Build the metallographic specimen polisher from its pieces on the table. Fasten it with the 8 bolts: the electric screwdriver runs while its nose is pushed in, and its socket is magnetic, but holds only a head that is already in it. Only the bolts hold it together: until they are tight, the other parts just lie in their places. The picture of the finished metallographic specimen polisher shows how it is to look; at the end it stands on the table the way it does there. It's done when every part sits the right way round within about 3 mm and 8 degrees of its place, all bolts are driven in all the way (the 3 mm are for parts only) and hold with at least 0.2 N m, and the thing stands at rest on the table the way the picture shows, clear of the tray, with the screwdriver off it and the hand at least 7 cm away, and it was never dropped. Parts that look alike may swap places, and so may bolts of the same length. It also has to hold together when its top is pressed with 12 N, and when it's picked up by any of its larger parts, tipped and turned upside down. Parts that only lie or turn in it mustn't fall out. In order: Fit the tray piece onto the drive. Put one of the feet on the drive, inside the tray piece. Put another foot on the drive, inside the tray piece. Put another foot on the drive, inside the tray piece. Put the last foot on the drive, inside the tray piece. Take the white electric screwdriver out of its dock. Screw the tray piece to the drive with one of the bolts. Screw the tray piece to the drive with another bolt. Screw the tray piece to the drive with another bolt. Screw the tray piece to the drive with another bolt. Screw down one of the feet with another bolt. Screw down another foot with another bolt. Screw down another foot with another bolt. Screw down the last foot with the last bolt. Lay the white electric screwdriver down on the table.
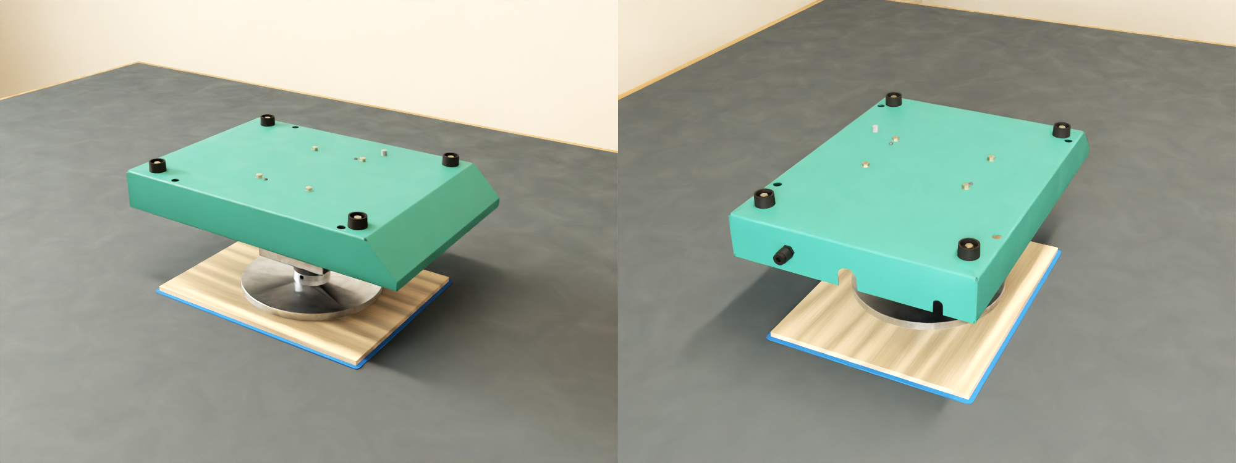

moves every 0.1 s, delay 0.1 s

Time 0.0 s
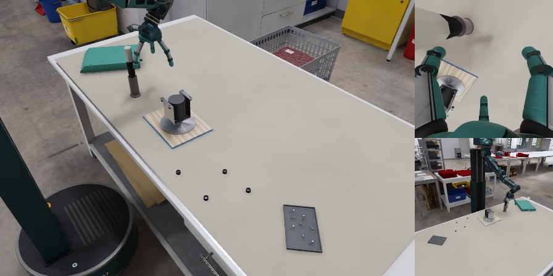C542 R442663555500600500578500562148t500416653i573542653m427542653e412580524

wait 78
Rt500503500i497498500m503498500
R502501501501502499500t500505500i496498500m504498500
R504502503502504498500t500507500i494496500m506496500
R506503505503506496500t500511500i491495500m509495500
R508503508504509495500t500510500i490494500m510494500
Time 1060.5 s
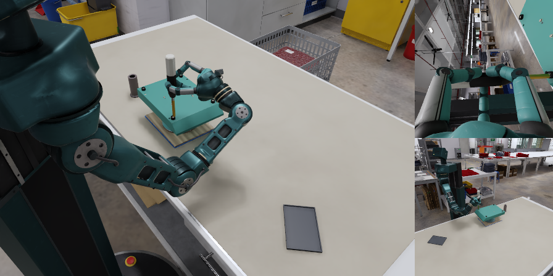C542 R474633468407507537486586450022t500487644i512507645m473515651e478666395

R513490495494504491500
R517496494492505489500
R520503493490505488500
R522509492489506487500
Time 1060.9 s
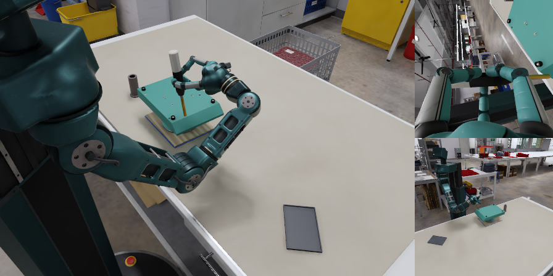C542 R480631466412524540495581442022t500487644i512507645m473515651e484663395

R521514491489506487500
R520517491489506487500
R520518491489507486500
R520520491489507486500
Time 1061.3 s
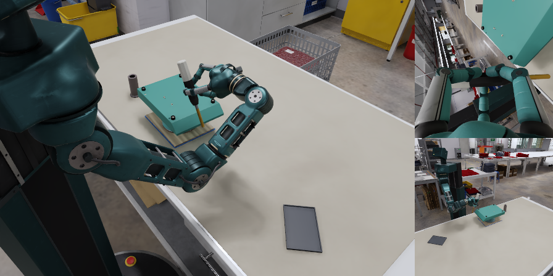C542 R489638462423547542504571429022t500487644i512507645m473516651e489659394

R520522492488506487500
R520524492488506487500
R520525490489506487500
R520525490489506487500
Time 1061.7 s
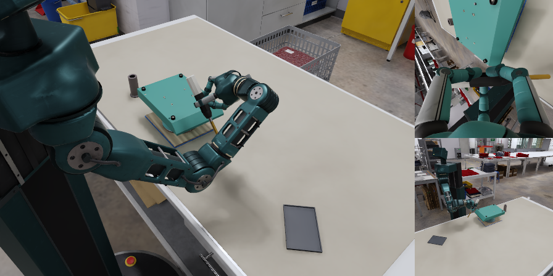C542 R499649459438568539509556418022t500487644i512507645m473516651e491658393

R520525491488507487500
R519525491488507487500
R519525491488506487500
R519525491488506487500
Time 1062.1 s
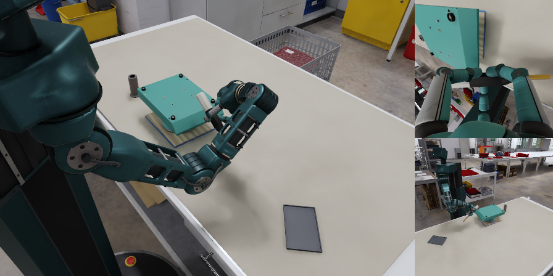C542 R508661454457585531510539408022t500487644i511507645m473516651e491659392

R518524490488506487500
R517524490489506487500
R516524490488506487500
R516524489488506487500
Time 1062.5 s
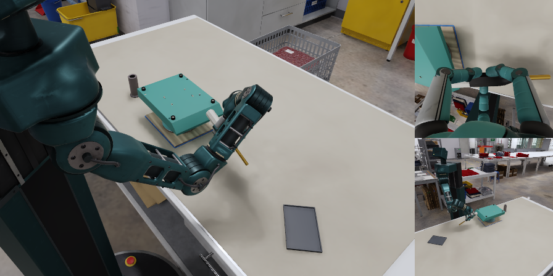C542 R517673450476595518507520402021t500487644i511507645m473516651e489661392

R515523489489506488500
R514523490490506489500
R512523492490505490500
R509522494492503492500
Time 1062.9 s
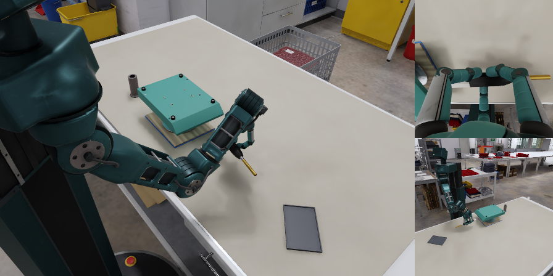C542 R524684445494600503500503400021t500487644i511507645m473516651e484664392

R506520496494502494500
R503519497496501496500
R501516499498500498500
R499512500499500499500
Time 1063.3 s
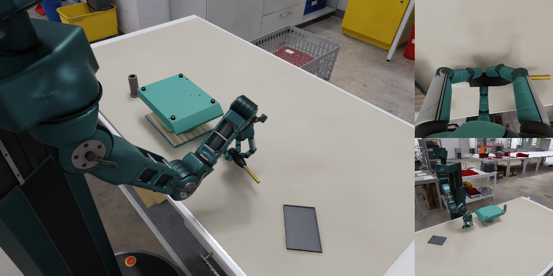C542 R527693443502600495498495400021t500487644i511506645m473516651e481666392

R500507500499500499500
R500504499
hold
hold
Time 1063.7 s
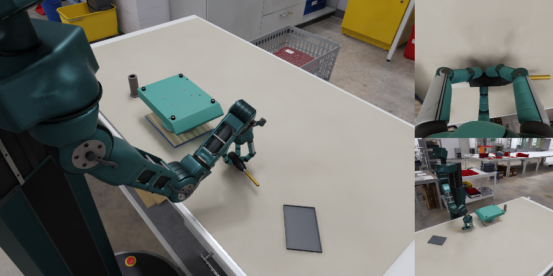C542 R527696443503600494498494400021t500487644i511506645m473516651e479668391

R500499500
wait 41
R499500500
R500502500502501501500
R500505500503501501500
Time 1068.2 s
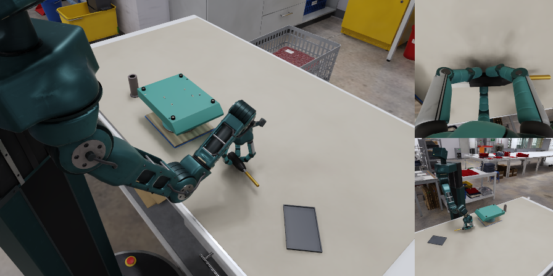C542 R526697443503600494497494400021t500487644i511506645m473516651e479668391

R500505500502501501500
R500504500
R500503500
R500503500
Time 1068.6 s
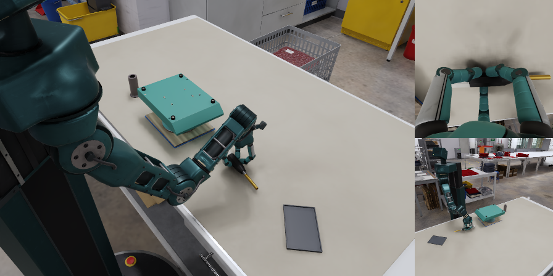C542 R527699443502600497496497400021t500487644i511506645m473516651e478669390

hold
R500502500t500507496i483490487m536479477
Rt500501500i490494494m528484485
Rt500489506i506503504m511493497
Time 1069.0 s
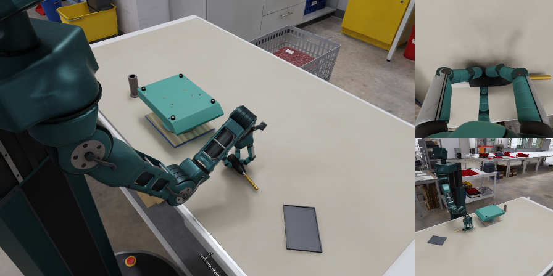C542 R527700443502600497496497400021t500487644i511506645m473516651e478669390

R500501500t500478508i519511507m497502501
Rt500476507i522512507m495503501
R500502499t500484503i521512505m494503501
Rt500494501i509505502m496502501
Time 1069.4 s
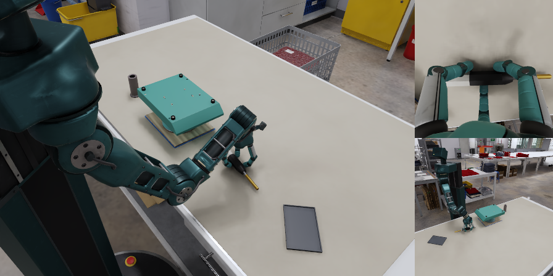C542 R527700444502600497496497400051t500466652i529517652m470517652e478669390

Ri501500500m499500500
Rt500493501i501501500m497502500
R500499500t500489501i503502500m495503500
R500498500t500489500
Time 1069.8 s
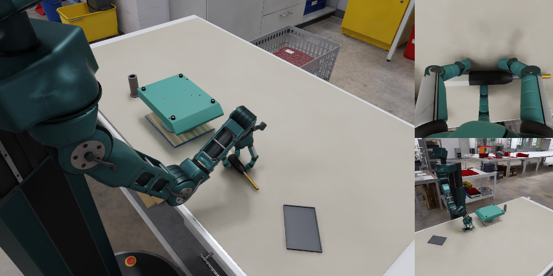C542 R527700443502600497496497400061t500461652i534520653m467519652e478669390

Rt500493500
Rt500501500
Rt500504500
hold
hold
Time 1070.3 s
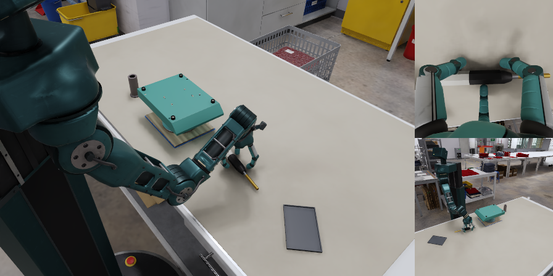C542 R527699443502600497496497400070t500455653i537521653m463521652e478669390

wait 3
R500498500t500496500i504502499m496502500
R500493500t500494500i506503499m494503500
R500487500t500497500i503502500m497502500
R499481500t500495500i505503500m494503500
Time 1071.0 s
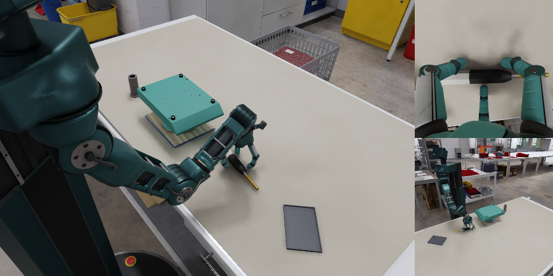C542 R527698443502600497496497400076t500453652i540523652m460523652e479668390

R500475500t500496500
R500469499
R501467499
R501470499
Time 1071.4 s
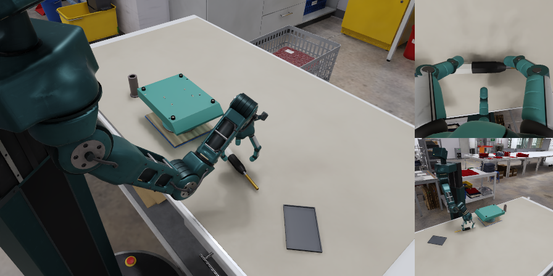C542 R527687443502600497496497400086t500448652i544526652m455526652e482665393

R500476499
R500487500
R500497500
hold
